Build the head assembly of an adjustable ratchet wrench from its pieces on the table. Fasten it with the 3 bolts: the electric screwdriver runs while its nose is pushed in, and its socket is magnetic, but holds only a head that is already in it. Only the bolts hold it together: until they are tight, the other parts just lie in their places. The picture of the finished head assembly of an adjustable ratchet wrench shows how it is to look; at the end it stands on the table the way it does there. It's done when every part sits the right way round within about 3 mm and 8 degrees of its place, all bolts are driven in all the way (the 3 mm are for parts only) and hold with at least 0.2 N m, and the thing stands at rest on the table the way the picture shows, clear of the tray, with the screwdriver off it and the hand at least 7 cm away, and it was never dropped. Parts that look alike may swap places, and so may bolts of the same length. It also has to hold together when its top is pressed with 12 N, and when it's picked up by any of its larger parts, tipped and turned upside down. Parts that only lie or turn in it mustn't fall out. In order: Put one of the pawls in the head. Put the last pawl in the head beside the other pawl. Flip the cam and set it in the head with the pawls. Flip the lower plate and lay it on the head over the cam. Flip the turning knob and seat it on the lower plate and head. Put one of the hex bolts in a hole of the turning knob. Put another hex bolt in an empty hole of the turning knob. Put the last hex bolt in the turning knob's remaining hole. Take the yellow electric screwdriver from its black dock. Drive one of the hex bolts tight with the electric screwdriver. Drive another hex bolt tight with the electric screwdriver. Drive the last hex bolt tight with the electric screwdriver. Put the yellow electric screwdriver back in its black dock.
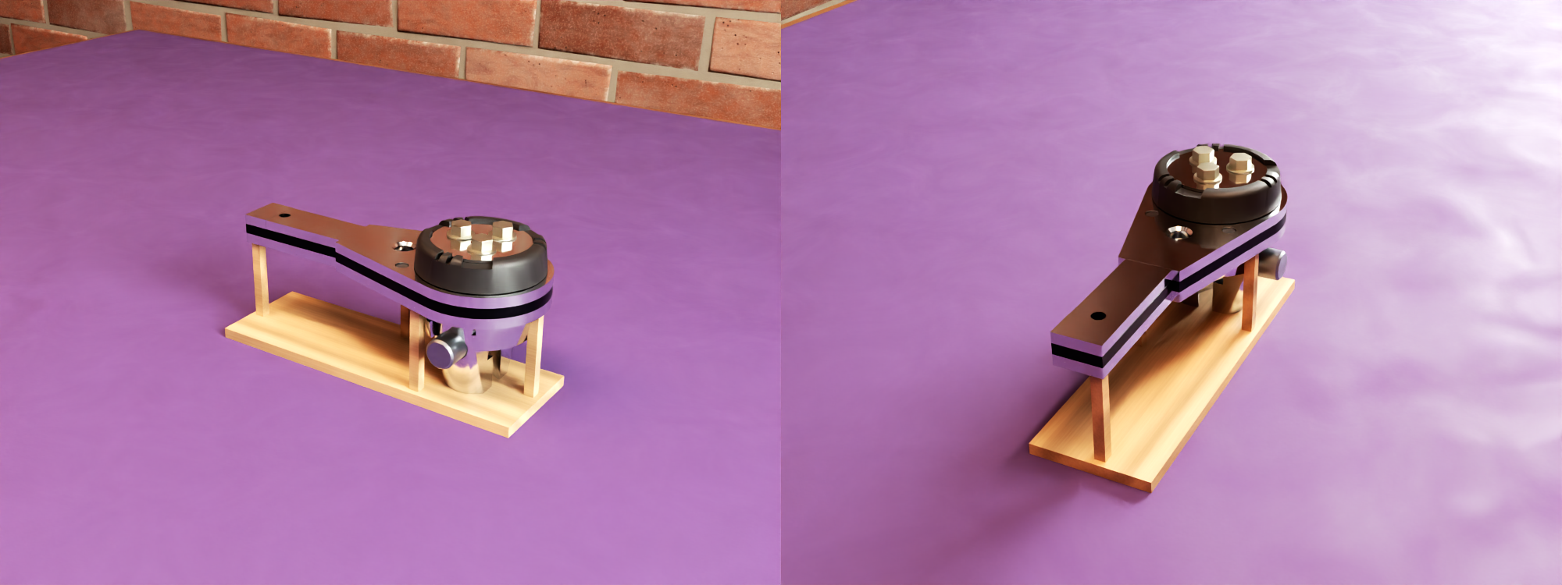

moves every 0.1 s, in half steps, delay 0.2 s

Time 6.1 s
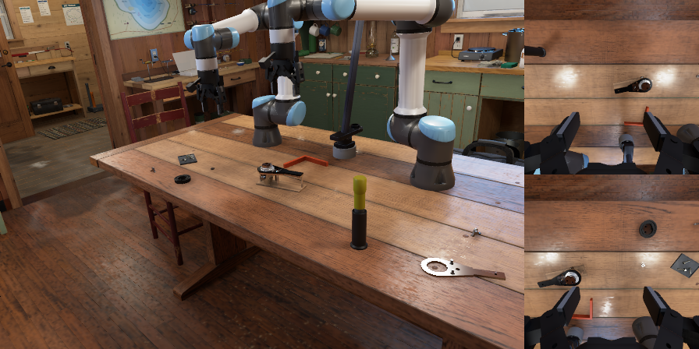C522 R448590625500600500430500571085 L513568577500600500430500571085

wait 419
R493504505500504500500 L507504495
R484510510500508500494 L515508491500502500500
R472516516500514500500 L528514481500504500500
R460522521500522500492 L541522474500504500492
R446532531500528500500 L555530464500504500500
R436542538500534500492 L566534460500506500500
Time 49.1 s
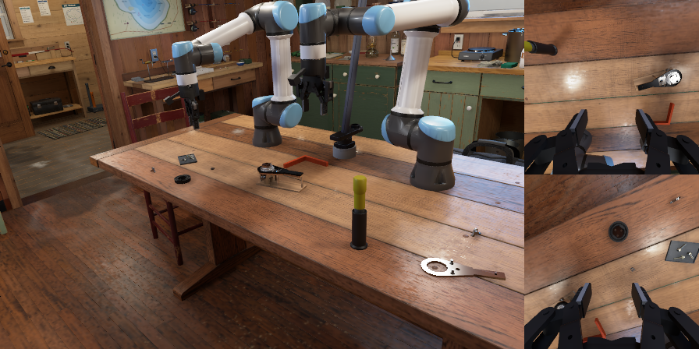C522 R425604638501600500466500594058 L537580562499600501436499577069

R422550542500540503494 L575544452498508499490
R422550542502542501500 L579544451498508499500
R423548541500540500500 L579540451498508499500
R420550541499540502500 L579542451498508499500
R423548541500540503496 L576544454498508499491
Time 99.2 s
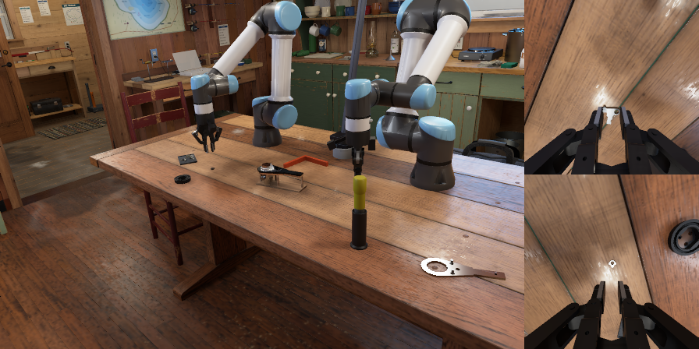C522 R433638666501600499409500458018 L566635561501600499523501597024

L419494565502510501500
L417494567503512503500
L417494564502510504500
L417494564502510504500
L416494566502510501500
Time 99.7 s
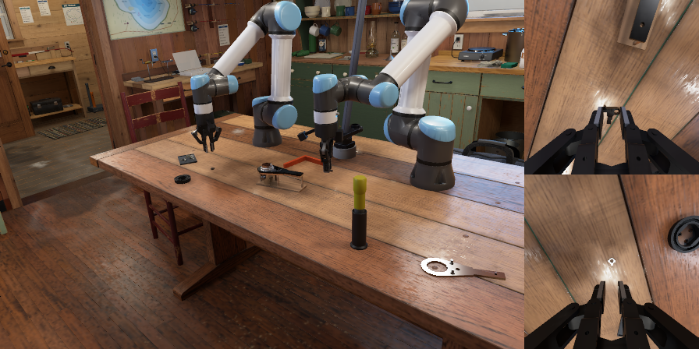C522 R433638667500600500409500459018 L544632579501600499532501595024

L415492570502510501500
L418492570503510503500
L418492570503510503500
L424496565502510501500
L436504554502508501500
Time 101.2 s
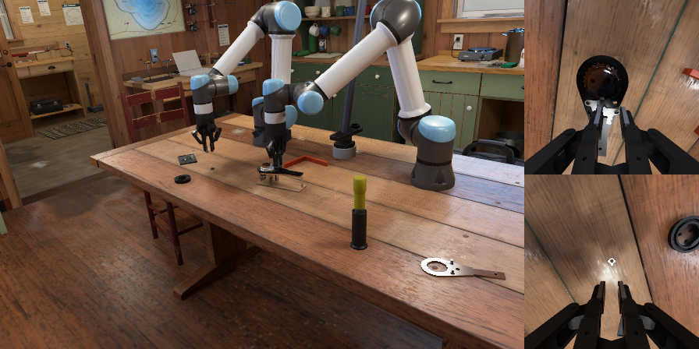C522 R433638667500600500409500459018 L505639612500600500548500588024

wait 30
L498502499
L497504500501498498500
L497504500
L496504502501500498500
L496504502
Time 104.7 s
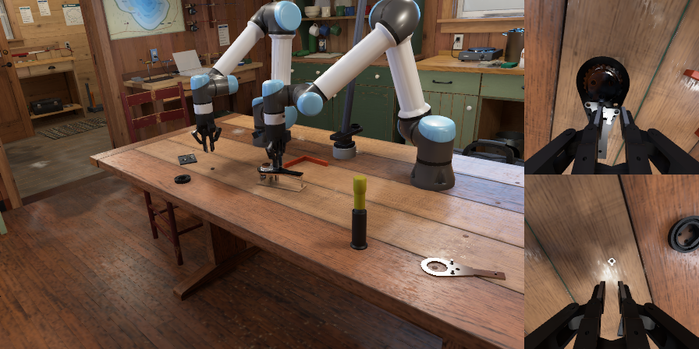C522 R433638667500600500409500459018 L504640612500600500547500588024

L499504502
L500504500
hold
L500502500
hold
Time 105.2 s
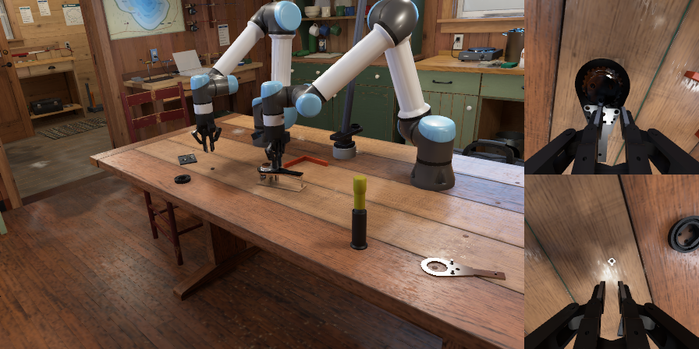C522 R433638667500600500409500459018 L504641612500600501547499588024

hold
hold
hold
hold
hold
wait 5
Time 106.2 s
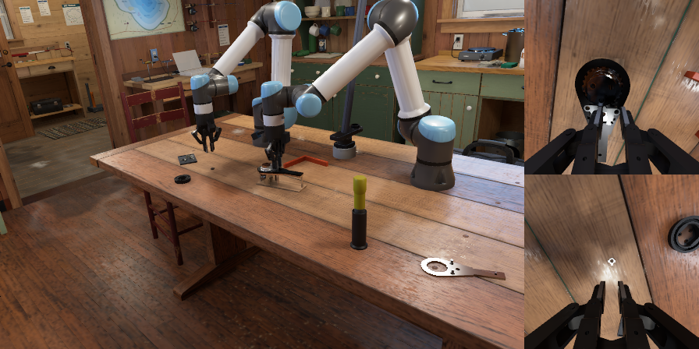C522 R433638667500600500409500459018 L504641612500600501547499588024

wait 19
L500502500500500500503
hold
hold
hold
hold
hold
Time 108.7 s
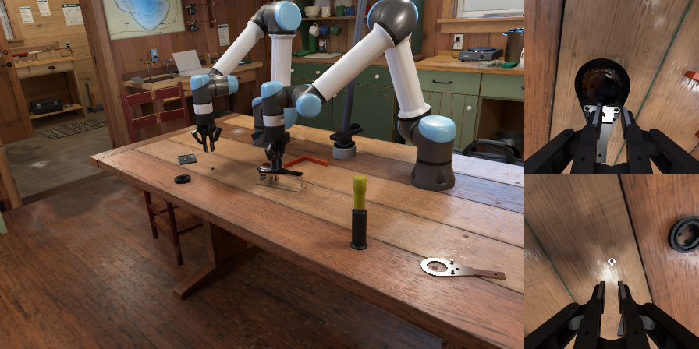C522 R433638667500600500409500459018 L504641612500600501547499588027

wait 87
L500498500
R500504500 L498494499
R500512500 L498488499
R500524500 L498478499
R498532499 L499470502
R500542500 L500462503
R500546500 L500456503
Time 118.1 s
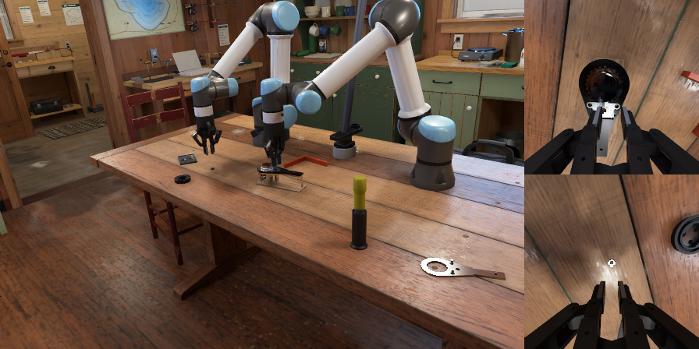C522 R433642667501600500409500459018 L503637612500600501547499588027

R500542500 L500460500
R500534500 L500468500
R500522500 L498476499
R500514500 L500486500
R500508500 L500496500
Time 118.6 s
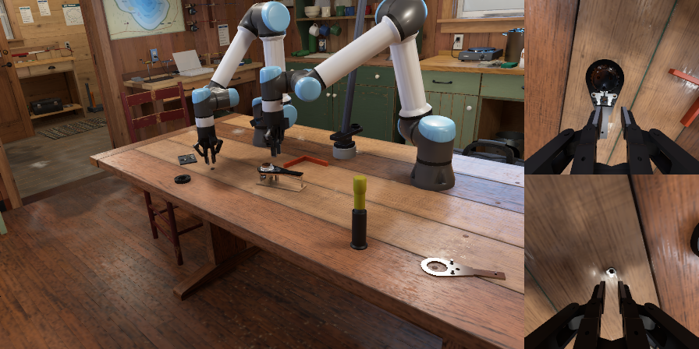C522 R433652667501600500409501459018 L503627613500600501547499588027

hold
L500500500
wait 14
R500502500
R500506500
R500510500
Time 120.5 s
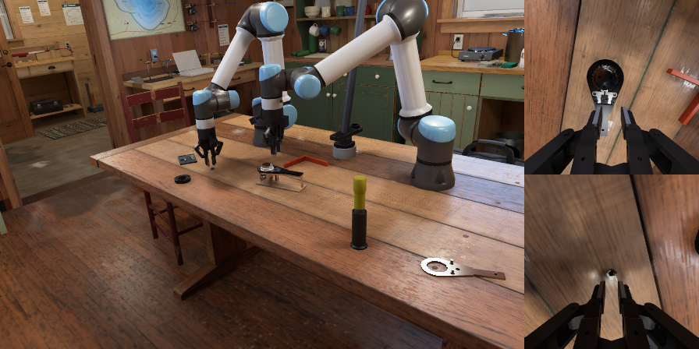C522 R433654666500600500409500459018 L503626613500600501547499588027

R500512500
R500510500
R500506500
R500504500
hold
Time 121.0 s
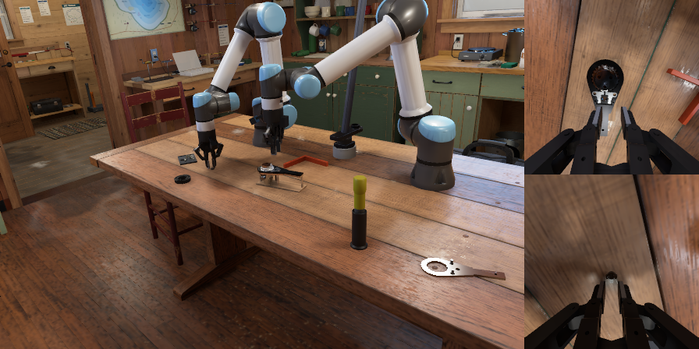C522 R433656667500600500409500459018 L503626613500600501547499588027

hold
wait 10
R500500500500498500490
hold
hold
hold
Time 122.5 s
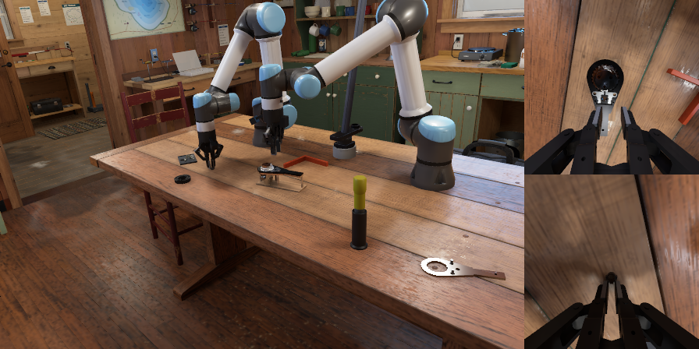C522 R433657667500600500409500458005 L503626613500600501547499588027

hold
hold
R500500500500500500494
hold
hold
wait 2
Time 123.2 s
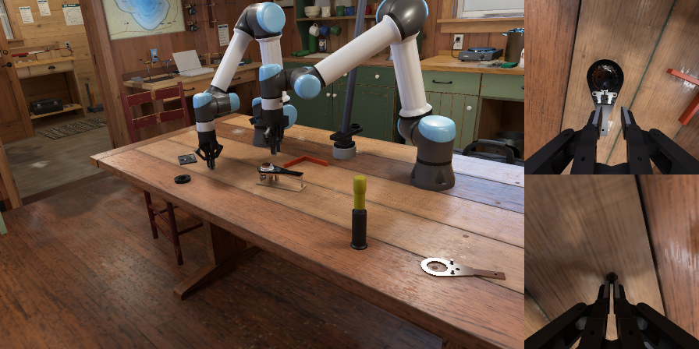C522 R433657667500600500409500458004 L503626613500600501547499588027

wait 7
R500498500
R500492500 L496498502500496503500
R498486499 L489496504501494508500
R498476499 L480492509499490517500
R501466498 L470490512498484524500
R504454498501500498500 L462484515500478531500
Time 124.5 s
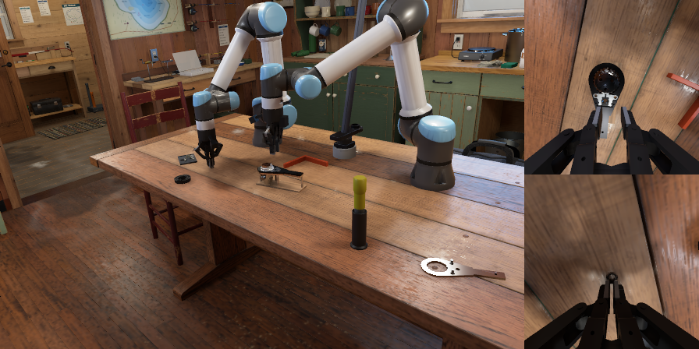C522 R433654666500600500409500458004 L502625613496600501544501590027

R506448499502498494500 L455480518503474538500
R508452496503492487500 L452476521503472544500
R515460494504488480500 L454472525506472546500
R522466489503482471500 L456468526511472550500
R527474486503478461500 L459464526514472550503
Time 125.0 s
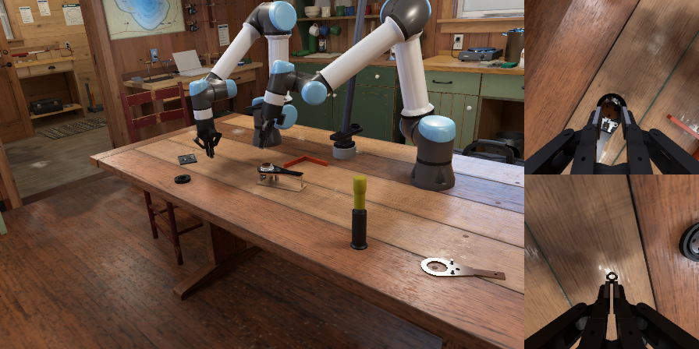C522 R434642666506600501411506454004 L490620618464593498521510597027

R531480484504474454500 L464462525518474548500
R534480481502472450500 L469458526521478548500
R535478479499474448500 L476458527523480547500
R535474479496478445500 L480456528526480547500
R533470478494480444500 L483454527527482545500
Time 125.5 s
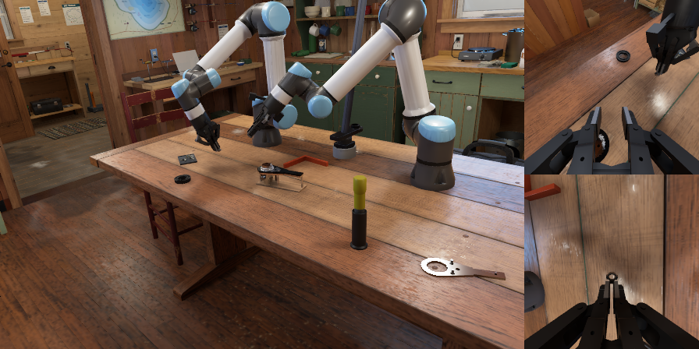C522 R442635661541591508432537437004 L480609625428570498495497600030

R533466478493482442500 L487454528530486545500
R532462477493486442500 L493456525532488544500
R531456474491488441500 L497456523530490542500
R530452470489492440500 L499462520525492536500
R526450467488498442500 L500472516521496528500
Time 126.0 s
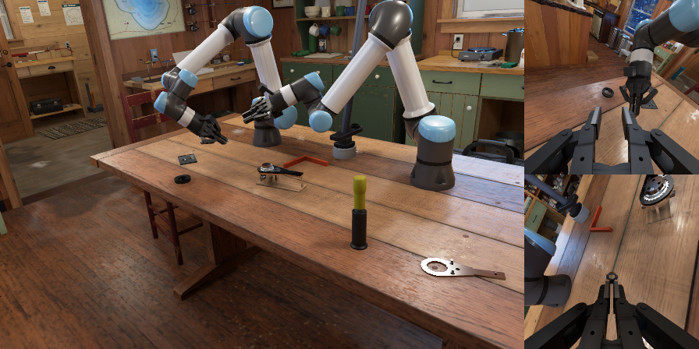C522 R452626655578561514468557425004 L478596632407536500487466593030

R521446465487502440500 L501480511515498520500
R516442464487506440500 L501486506508498512500
R512444463488510442500 L500494503505500507500
R506446464490512446500
R501454467492512455500
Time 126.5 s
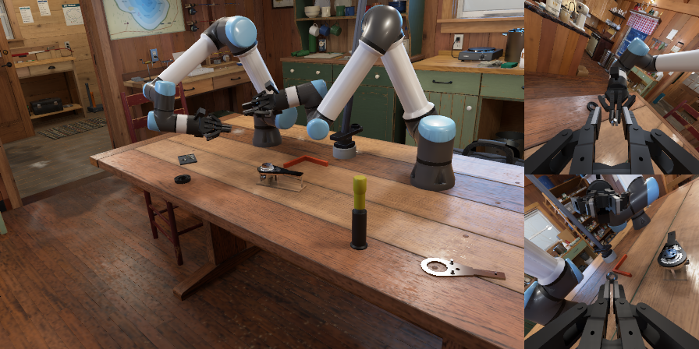C522 R458610646598516509498556417004 L478590635402518501492451587030

R498464470495512465500
R499476479496510473500
R500486484497506482500
R501494493499504492500
hold
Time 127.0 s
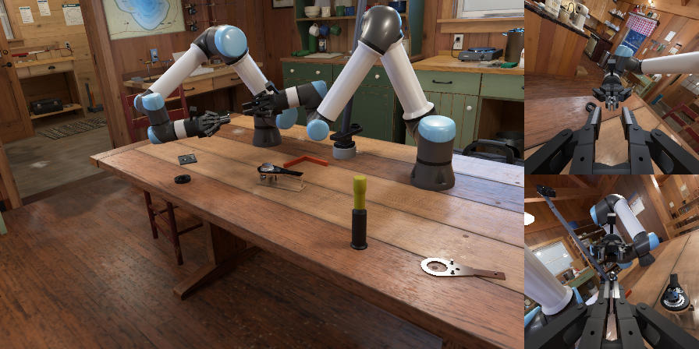C522 R459600639599484500508550414004 L478590635402517501492450586030

R500502500
hold
hold
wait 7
L496502499
L490502500
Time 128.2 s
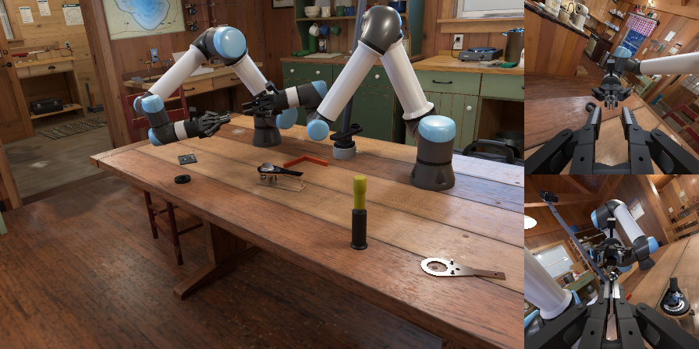C522 R459600638598482499508549413004 L478590635402517501492450586030

L480504499503498500500
L470506499
L464508499504500501500
L463506498506500499500
L464504499
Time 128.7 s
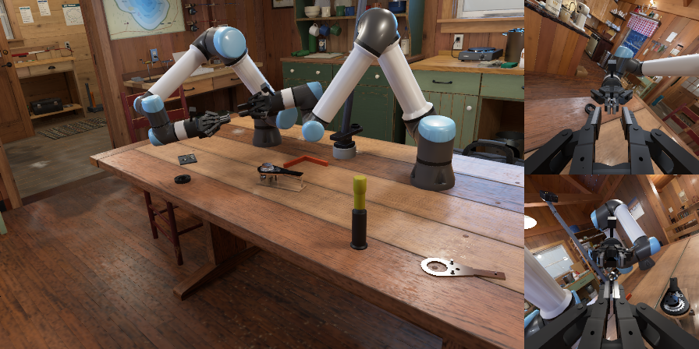C522 R459600638598482499508549413004 L473591635402517501492449586030

L469504500503500500500
L476504501
L482504501
L488502498
L493502499
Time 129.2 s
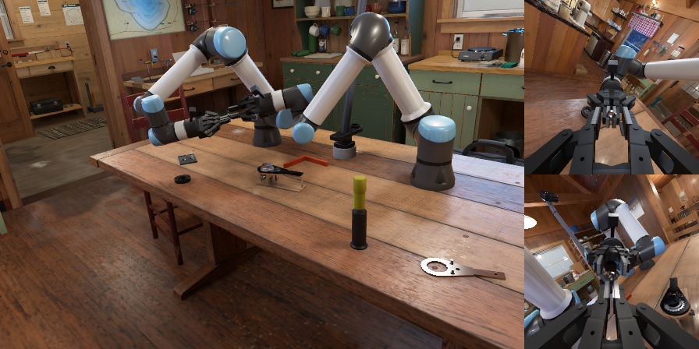C522 R459600638598482499508549413004 L464592635402518501491446584030

L497502500
hold
hold
hold
hold
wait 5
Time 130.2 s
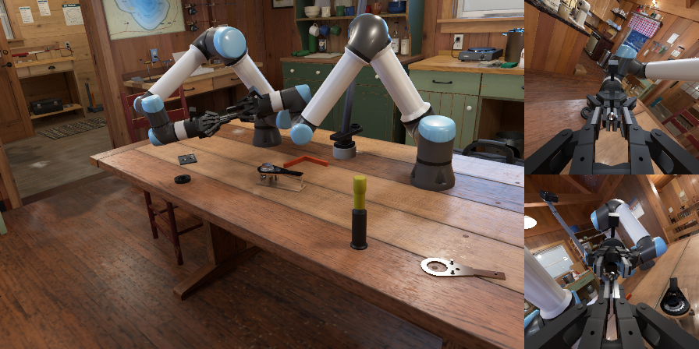C522 R459600638598482499508549413004 L463593635402518501491446584030

L500500500500500500487
hold
hold
hold
L500500500500500500496
hold
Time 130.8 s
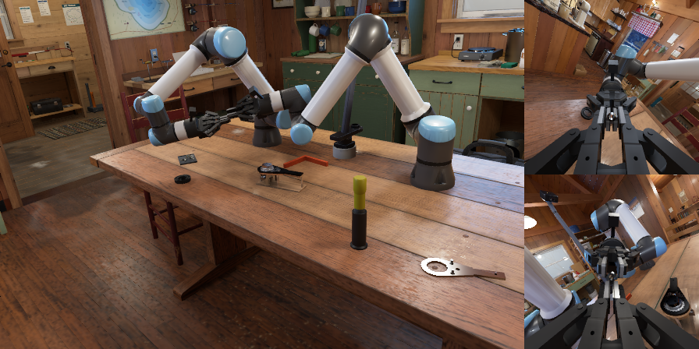C522 R459600638598482499508549413004 L463593635402518501491446584017

hold
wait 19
R500500500500500500514
R500500500500500500512
hold
hold
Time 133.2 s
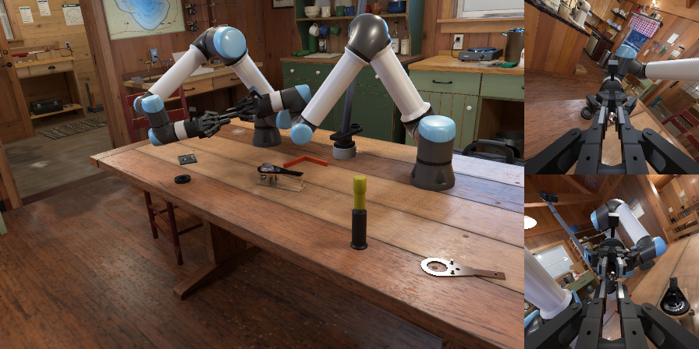C522 R459600638598482499508550414021 L463593635402518501491446584015

hold
R496500499
R490502500
R477504500
R466506498
R458510502499498502500 L498502499498500499500
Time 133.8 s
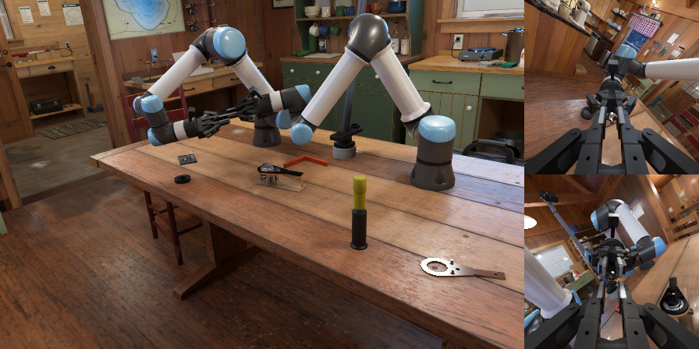C522 R458600638598482499508550413018 L463593635402518501491446584015

R454512506496498505500 L501504496494500495500
R459514513496496512500 L503510490487502487500
R470514522494494521500 L504518485481504479500
R486514533489490530500 L508526481474506471500
R501516540486488540500 L513534474469508462500
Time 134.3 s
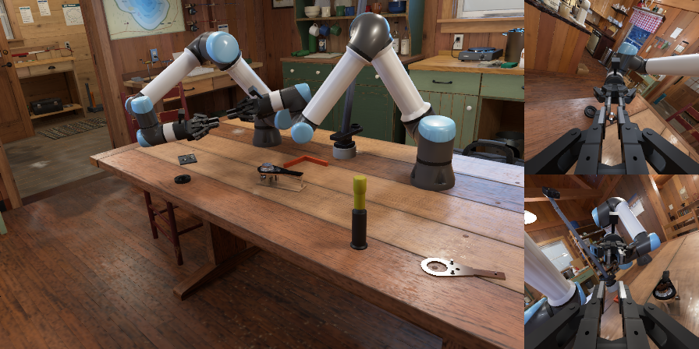C522 R446603640599487501507548413018 L463594634403523501489451587015

R510514542486488543500 L518536471466512457500
R511512537487490538500 L522538469465516454500
R510508529490492531500 L529538467467518452500
R509506518495494522500 L536538468469522452500
R505504509497496513500 L541536469474524453500
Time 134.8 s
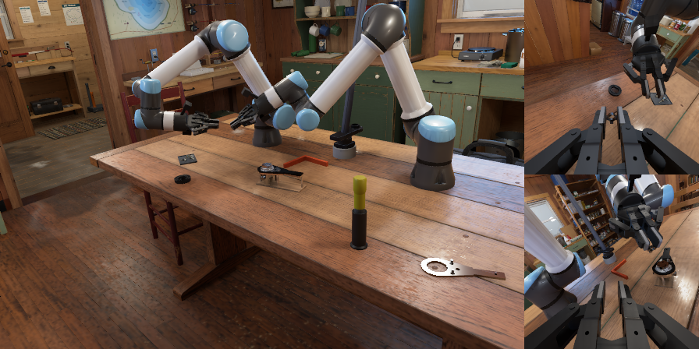C522 R446607650598519509501539408018 L467604627416554498487483598015

L546534468475526451500
R500498500 L554532469479528450500
L556528469482530449500
L561524472486532450500
L564522475489532450500
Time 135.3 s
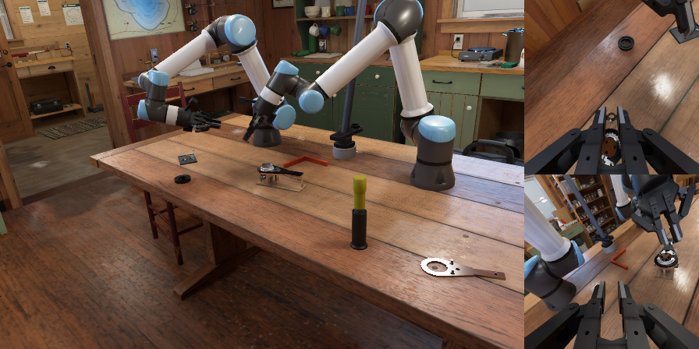C522 R447608652595530511500536407018 L478614618446584497510510599015

L566520476494532454500
L564520478497530456500
L554524482499524463500
L541528487500520472500
L526534493499512482500
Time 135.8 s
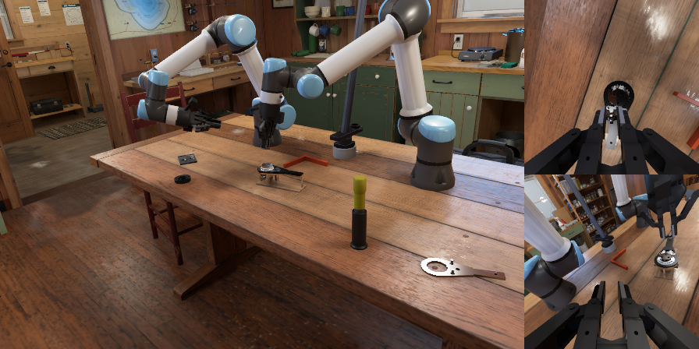C522 R447608652595530512500536407018 L496620611485599499544507590015

L511540496500506490500
L504544498
L501544498
L500540500
L498534499
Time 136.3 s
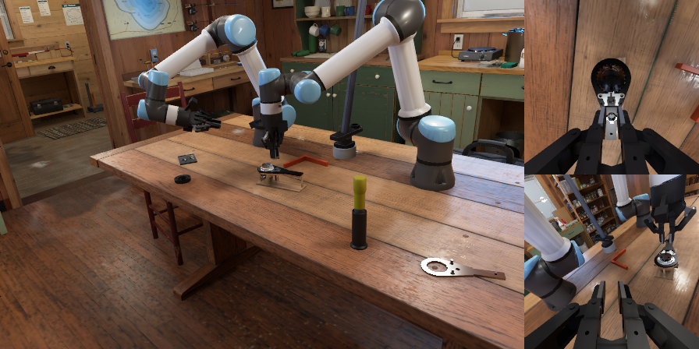C522 R447608652595530512500536407018 L502630609500600501554499584015

L498522499
L500514500
L500508500
hold
L500500500
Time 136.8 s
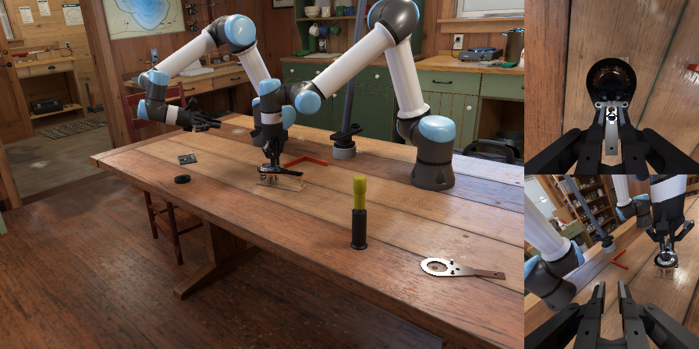C522 R447608652595530512500536407018 L502638609500600500554499584015

hold
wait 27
L500504500
L499506502498500499500
L499508502
L500506500
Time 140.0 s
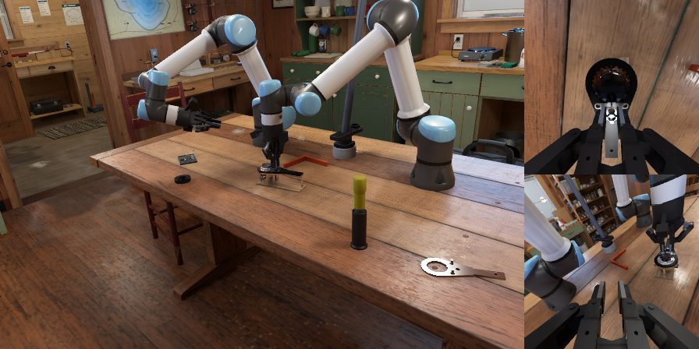C522 R447608652595530512500536407018 L502639609500600500554500584015

L500504500499500502500
L500502500
L500504500
hold
hold
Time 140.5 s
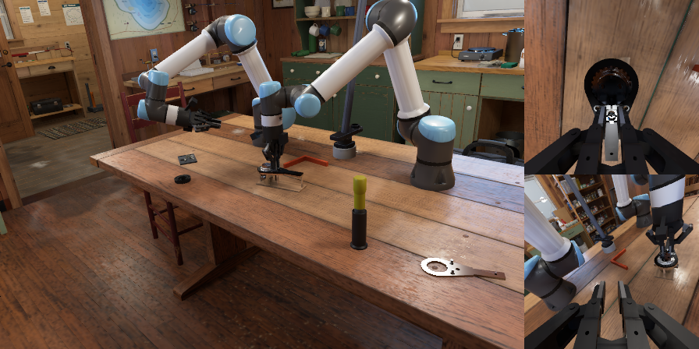C522 R447608652595530512500536407018 L502640609500600499554501584015

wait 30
L500500500500500500503
hold
hold
hold
hold
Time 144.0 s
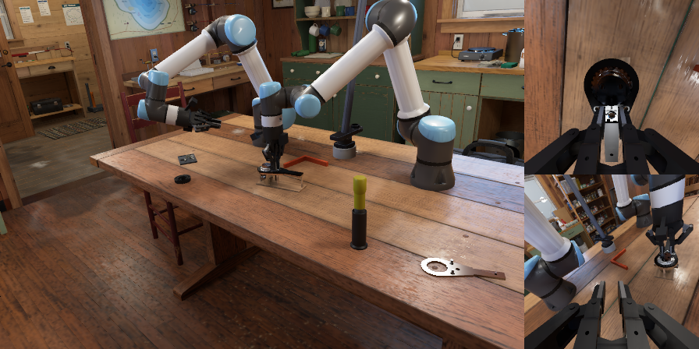C522 R447608652595530512500536407018 L502641609500600499554501584018

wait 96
L500494500
L500484500
L500470500
L503458497
L507448488
L515442479
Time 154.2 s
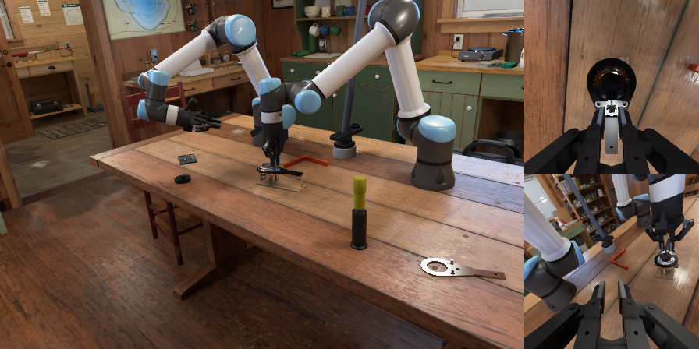C522 R447608652595530512500536407018 L502636609500600499554501584018

L525444466501498498500
L535448454501498498508
L544454440498496499500
L551462431498496499500
L557468423
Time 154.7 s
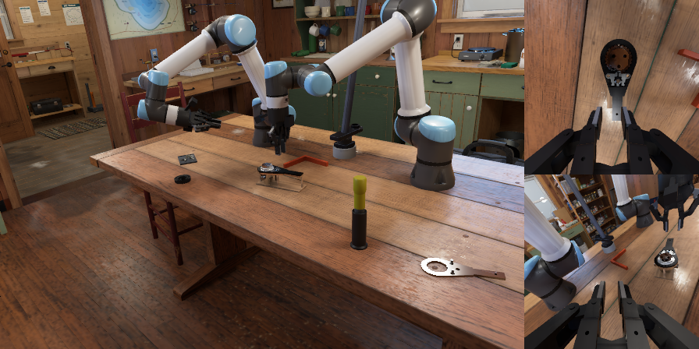C522 R447608652595530511500536407018 L509621600500600500553500585026

L561472421501498498509
L564476418500496497500
L564476415498496499500
L564480415498496499500
L565484414498496499508
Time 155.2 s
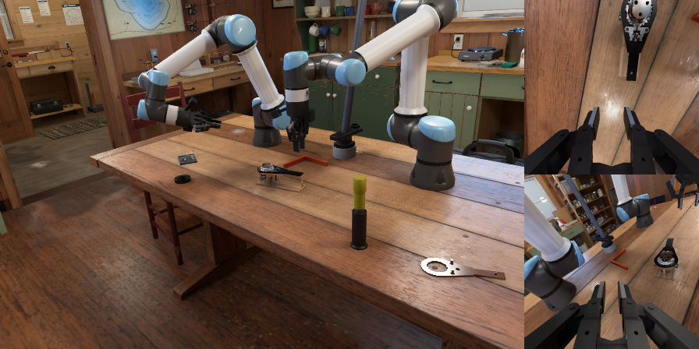C522 R447608652595530511500536407018 L525613579500600500550500587035

L563490412500496497500
L561492413500496497500
L561494413
L559498414498496499509
L562500414
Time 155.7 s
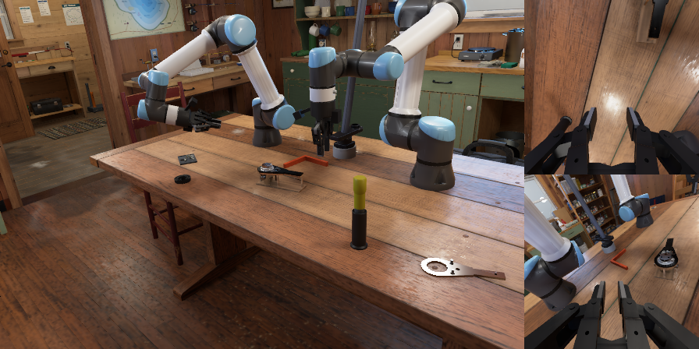C522 R447608652595530511500536407018 L542609555500600501547500588043

L564502415498496499500
L563506412
L562510411498496499509
L563516410
L563520412498496499500
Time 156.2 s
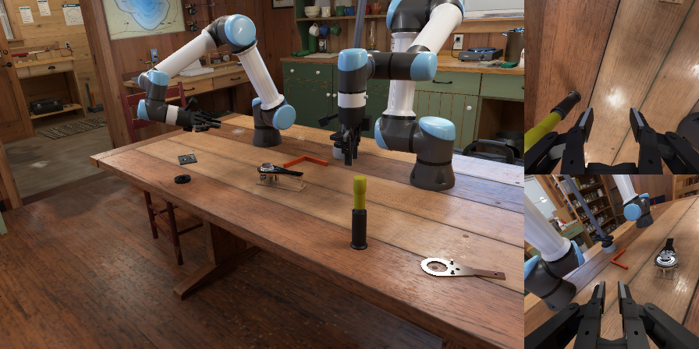C522 R447608652595530511500536407018 L559610531499600501544500590060

L564526415
L560528417497496497504
L557530417
L555532416498496499500
L557534417
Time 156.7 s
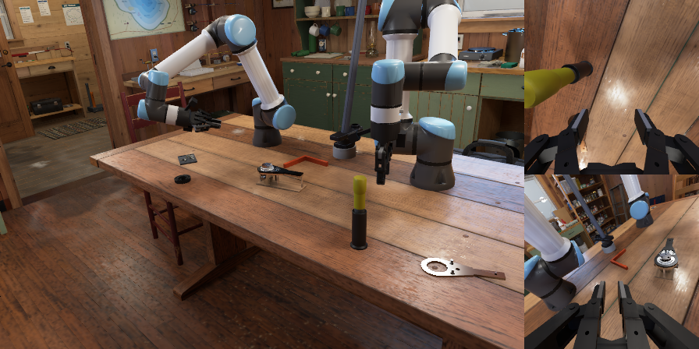C522 R447608652595530511500536407018 L576616508499600500541500591066

L557536417498496499500
L557540417498496499500
L557544420
L557548420498496499500
L557552420
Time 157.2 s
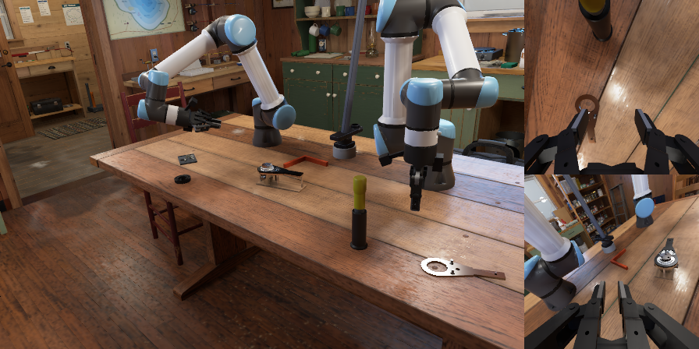C522 R447608652595530511500536407018 L591626486499600501538499593065

L552552424498498499500
L547552430498498499500
L541554443497496500500
L532556457
L520552470
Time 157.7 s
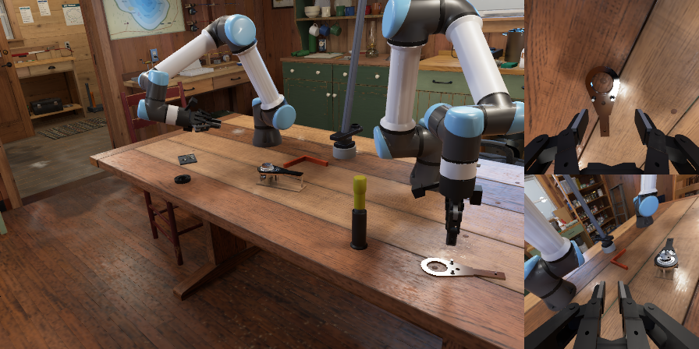C522 R447608652595530511500536407018 L606639465500600501535499594065

L511550483
L506544492
L504532495
L503522500
L502512501
